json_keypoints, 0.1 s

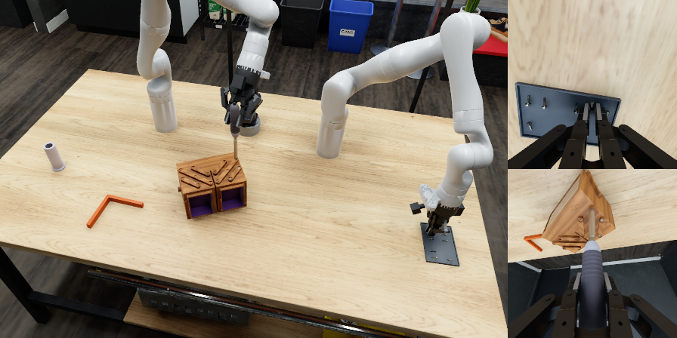R 329 37 310, 63 -14 -76, 23 97 1, 29. L 378 681 28, 0 0 -100, -97 -23 0, 8. Camera 1250 296 1046, -69 -15 -70, -22 98 1
{"right": {"points": [253.2, 54.6, 401.8, 323.5, 13.9, 310.2, 334.8, 61.1, 310.7]}, "left": {"points": [378.1, 680.7, 148.2, 364.5, 677.4, 28.2, 391.7, 683.8, 28.2]}}

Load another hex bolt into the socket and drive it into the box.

{"right": {"points": [252.4, 54.5, 402.2, 326.2, 27.6, 310.9, 330.9, 47.1, 311.2]}, "left": {"points": [378.0, 681.8, 145.7, 363.7, 678.1, 25.8, 391.9, 684.7, 25.7]}}
